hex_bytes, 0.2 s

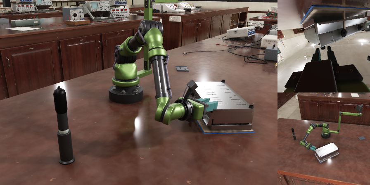R 255 365 853, 80 10 59, -60 0 80, 26. Camera 479, 0 35 94, 100 0 0

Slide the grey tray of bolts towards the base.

7B78057BB800800800A3B
